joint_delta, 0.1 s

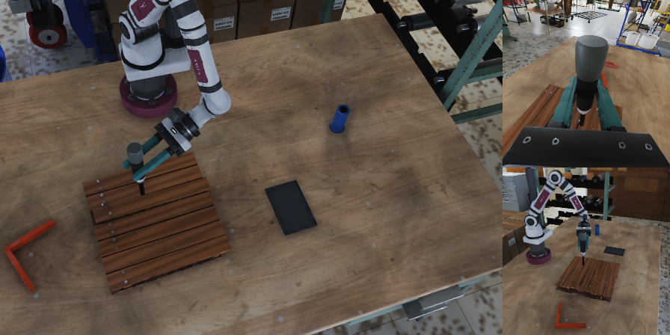R joints -20 29 123 -107 88 -55, 386 -106 226, 32 -89 -32, -94 -34 1, 29. Camera 1003 -117 1210, -47 24 -85, 32 94 8

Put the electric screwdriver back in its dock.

R449498474487480480471
